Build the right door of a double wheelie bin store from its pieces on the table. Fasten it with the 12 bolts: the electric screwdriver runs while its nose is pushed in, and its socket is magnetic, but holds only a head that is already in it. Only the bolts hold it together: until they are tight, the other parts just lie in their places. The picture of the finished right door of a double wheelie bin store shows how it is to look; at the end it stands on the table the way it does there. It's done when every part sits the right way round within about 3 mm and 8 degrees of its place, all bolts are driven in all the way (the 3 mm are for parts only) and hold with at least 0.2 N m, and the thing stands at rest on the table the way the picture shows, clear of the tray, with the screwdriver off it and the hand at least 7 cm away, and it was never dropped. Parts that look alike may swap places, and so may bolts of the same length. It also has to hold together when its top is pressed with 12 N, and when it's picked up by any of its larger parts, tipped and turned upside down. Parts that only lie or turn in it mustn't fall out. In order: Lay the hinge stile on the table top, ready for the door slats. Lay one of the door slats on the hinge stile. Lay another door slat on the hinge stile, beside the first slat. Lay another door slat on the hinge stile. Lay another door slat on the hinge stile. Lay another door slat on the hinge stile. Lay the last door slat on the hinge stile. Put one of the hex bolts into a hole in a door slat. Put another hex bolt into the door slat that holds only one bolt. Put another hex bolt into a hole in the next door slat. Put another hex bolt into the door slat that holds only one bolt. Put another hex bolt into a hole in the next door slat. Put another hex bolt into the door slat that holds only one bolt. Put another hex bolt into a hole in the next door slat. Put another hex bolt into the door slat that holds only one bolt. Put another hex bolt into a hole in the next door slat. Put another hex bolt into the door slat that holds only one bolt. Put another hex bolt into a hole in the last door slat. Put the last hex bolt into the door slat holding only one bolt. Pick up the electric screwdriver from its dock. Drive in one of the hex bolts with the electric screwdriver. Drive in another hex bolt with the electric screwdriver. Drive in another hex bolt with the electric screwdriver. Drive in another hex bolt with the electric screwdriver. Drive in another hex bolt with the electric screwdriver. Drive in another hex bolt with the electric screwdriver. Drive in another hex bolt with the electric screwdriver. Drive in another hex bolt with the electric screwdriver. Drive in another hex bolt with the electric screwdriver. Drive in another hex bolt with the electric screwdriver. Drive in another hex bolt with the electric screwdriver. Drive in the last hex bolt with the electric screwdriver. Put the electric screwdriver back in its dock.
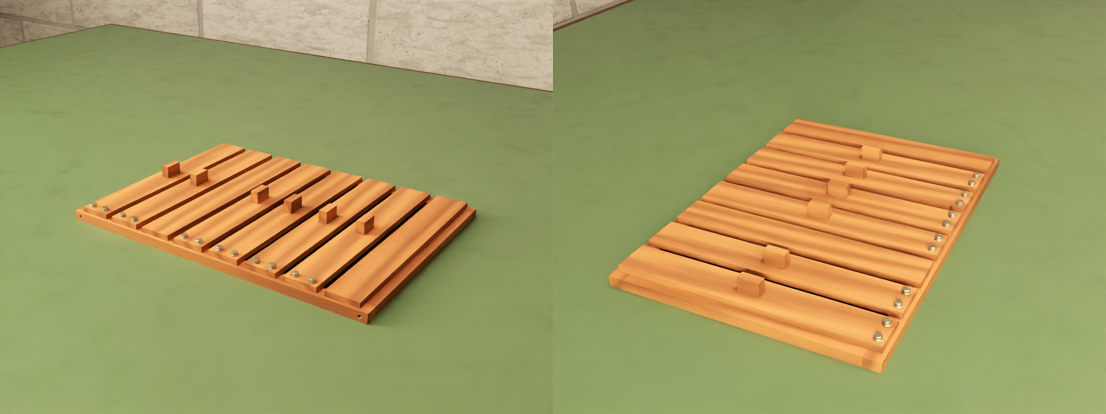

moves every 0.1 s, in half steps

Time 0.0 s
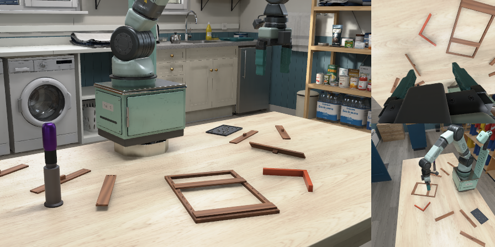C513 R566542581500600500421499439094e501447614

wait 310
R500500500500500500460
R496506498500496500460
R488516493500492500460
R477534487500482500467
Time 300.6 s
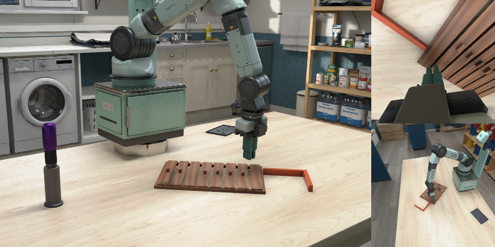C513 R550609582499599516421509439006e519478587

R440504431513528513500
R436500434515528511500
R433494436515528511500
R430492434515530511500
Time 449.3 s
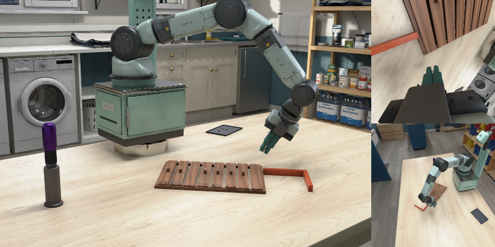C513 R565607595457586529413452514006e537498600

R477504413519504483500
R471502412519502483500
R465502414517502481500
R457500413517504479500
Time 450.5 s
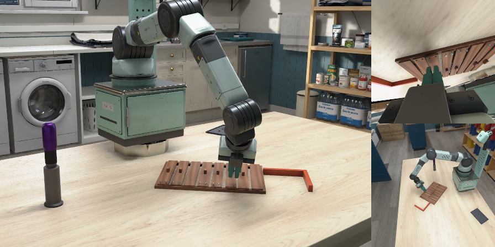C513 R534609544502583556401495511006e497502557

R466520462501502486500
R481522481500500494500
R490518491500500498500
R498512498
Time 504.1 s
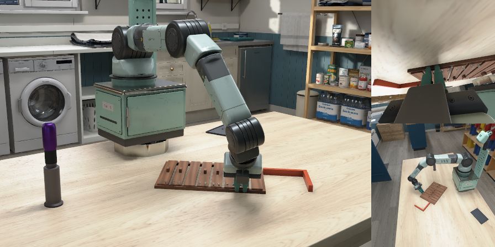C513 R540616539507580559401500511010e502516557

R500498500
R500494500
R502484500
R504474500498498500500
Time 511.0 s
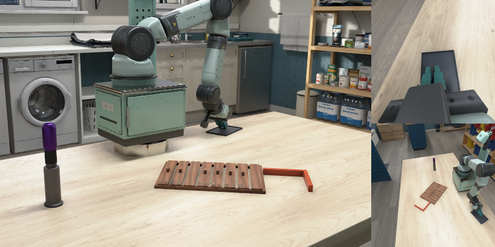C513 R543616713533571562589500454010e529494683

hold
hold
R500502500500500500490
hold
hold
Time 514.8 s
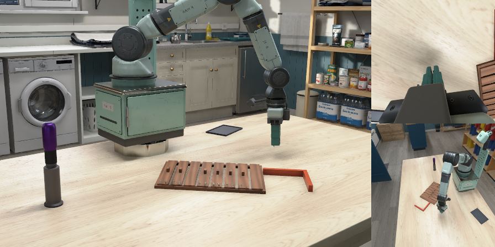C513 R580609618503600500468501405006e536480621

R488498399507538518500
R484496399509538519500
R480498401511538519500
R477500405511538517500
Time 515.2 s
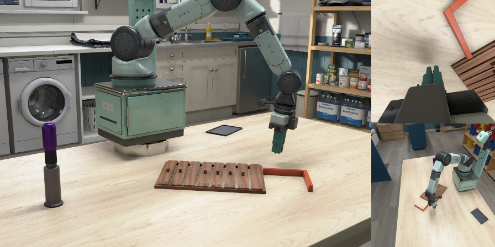C513 R576608596490599508442501418006e533485604

R471500408513538515500
R467498408513538515500
R467498410515538515500
R465498410515538513500
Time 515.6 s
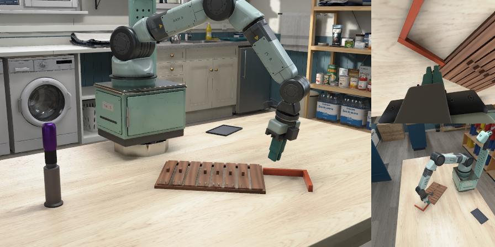C513 R569608576483596523421500439006e529492589

R459500408515536511500
R457500409518536509500
R454498419518536509500
R450498421518538507500
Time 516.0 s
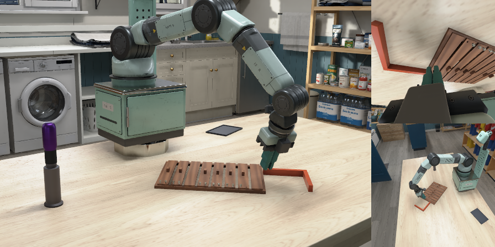C513 R559607557485591539407500463006e521501575

R446502421520536505500
R442508423520536505500
R447514437516532503500
R455518449514526503500
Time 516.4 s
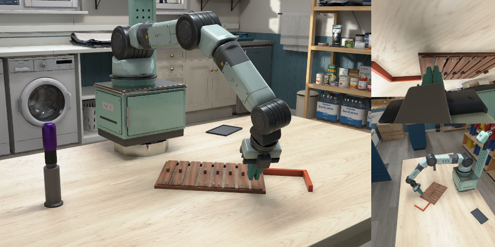C513 R547609542494584554401501488006e510511562

R474522470508516502500
R485522483504508500500
R494516492
R498510496
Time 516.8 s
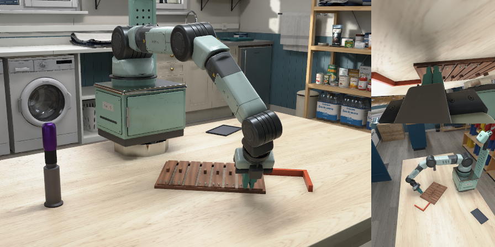C513 R545613538497582557400501494006e506519559

hold
hold
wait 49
R500502502
R500506502
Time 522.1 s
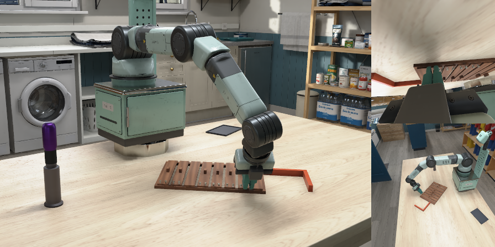C513 R545614538497582557400501494006e506519559

R500506502
R500506500
R500504500
hold
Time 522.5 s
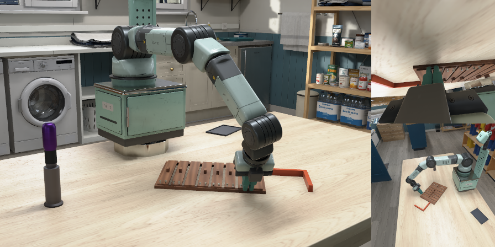C513 R545615538497582557400501494006e506520559

R500502500
R498502498
R498504498
hold
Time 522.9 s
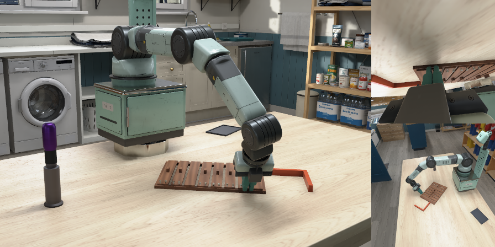C513 R544615538497582557400501494006e506520559

R500506500
R500508500
hold
hold
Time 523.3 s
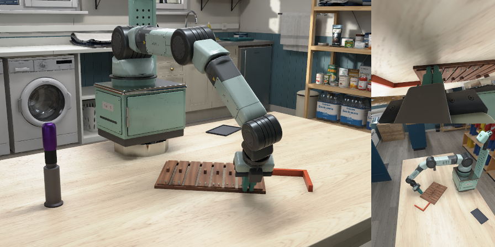C513 R544615538497582558400501494006e506521559

hold
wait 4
R500504502
R498500502
hold
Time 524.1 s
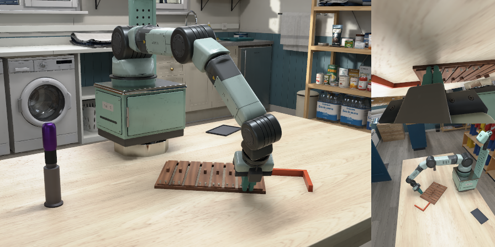C513 R544615539497582557400501494006e506520559

R500502500
R500502500
hold
R500502500
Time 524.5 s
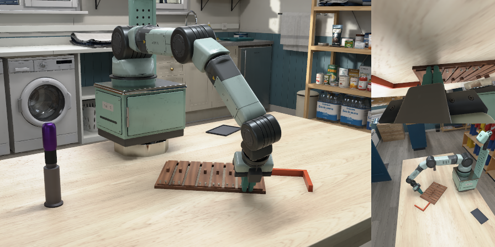C513 R544616539497582557400501494006e506520559

hold
R500502500
R500502502
hold
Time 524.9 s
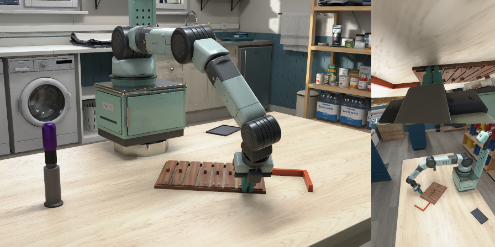C513 R544616539497582557400501494006e506520559

hold
hold
hold
hold
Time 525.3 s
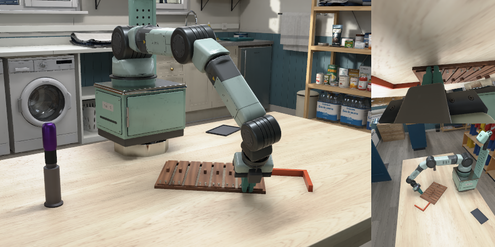C513 R544616539497582557400501494006e506520559

hold
R500500500500500502514
R500500500500500502504
R502500500
hold
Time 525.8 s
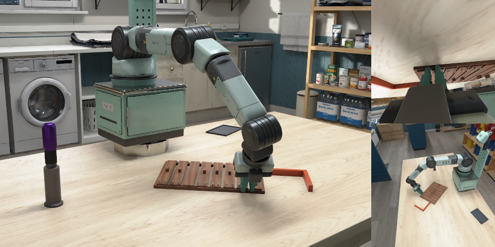C513 R544616539496582557400500494010e507520559

hold
R500500500
hold
hold
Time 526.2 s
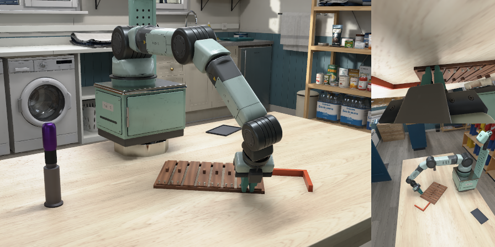C513 R544616539496582557400500494010e507521559

hold
hold
hold
hold
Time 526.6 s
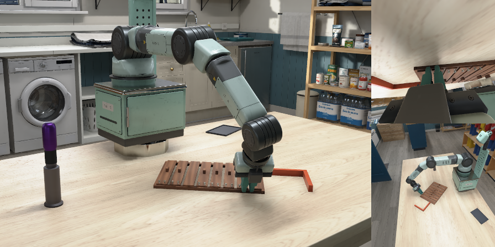C513 R544616539496582557400500494010e507521559

hold
hold
hold
hold
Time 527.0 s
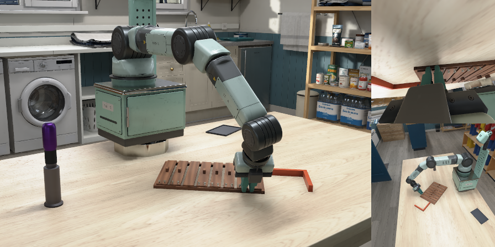C513 R544616539496582557400500494010e507521559

hold
hold
hold
hold
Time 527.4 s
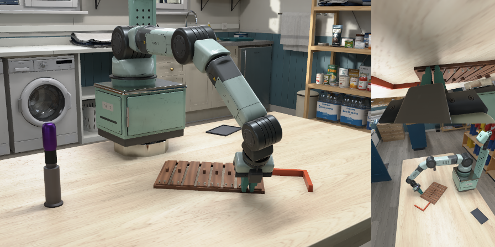C513 R544616539496582557400500494010e507521559

hold
hold
hold
hold
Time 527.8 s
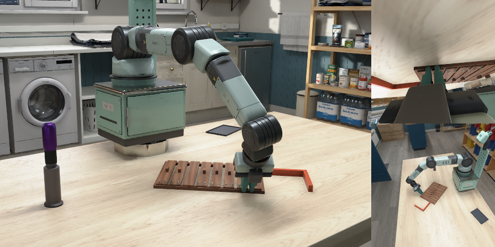C513 R544616539496582557400500494010e507521559

hold
hold
hold
hold
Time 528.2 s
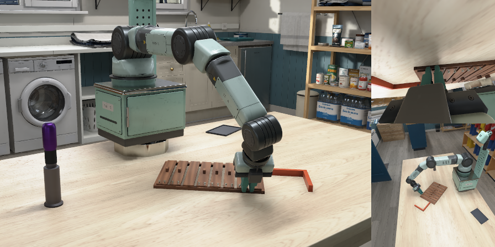C513 R544616539496582557400500494010e507521559

hold
hold
hold
hold
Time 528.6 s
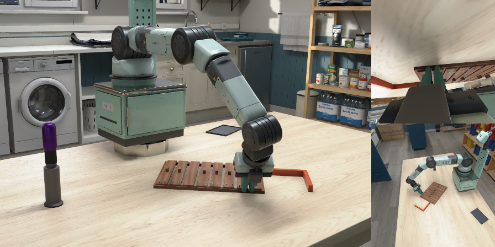C513 R544616539496582557400500494010e507521559

hold
hold
hold
hold
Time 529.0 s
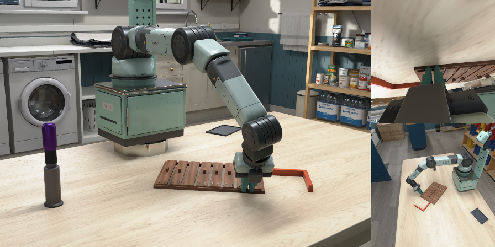C513 R544616539496582557400500494010e507521559

hold
hold
hold
hold
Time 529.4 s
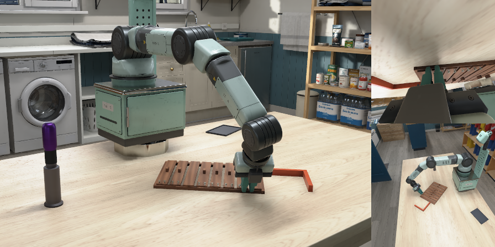C513 R544616539496582557400500494010e507521559

hold
hold
hold
hold
